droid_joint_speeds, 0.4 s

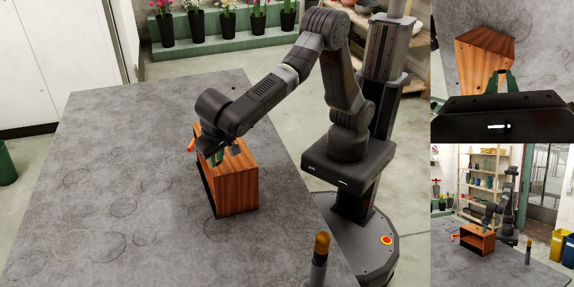R joints 4 39 62 -14 88 -84, 597 -149 220, -16 -23 -96, 98 -14 -13, 17. Torso joints 355. Base. Camera 1143 447 867, -55 -60 -59, -69 72 -8

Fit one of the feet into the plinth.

[-0.33, 0.20, 0.19, -0.94, 0.15, 0.69, 1.00, 0.000, 0.000, 0.000, 0.000]
